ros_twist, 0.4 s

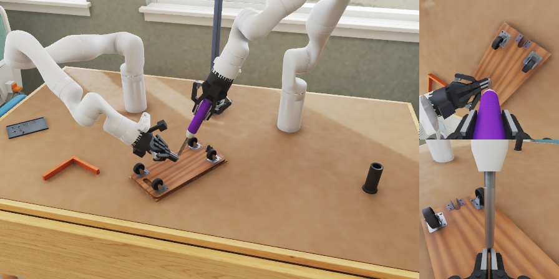R 435 -50 62, -26 72 -64, 94 34 0, 2. L 396 51 231, 15 -43 -89, 4 90 -43, 36. Camera 1430 303 868, -80 -18 -57, -22 98 0

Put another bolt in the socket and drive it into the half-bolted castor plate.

right_twist: {linear: {x: 0.000, y: 0.000, z: 0.000}, angular: {x: 0.00, y: 0.00, z: 0.00}}
right_gripper: {position: 0.000}
left_twist: {linear: {x: 0.002, y: -0.007, z: -0.016}, angular: {x: 0.00, y: 0.00, z: 0.00}}
left_gripper: {position: 0.027}
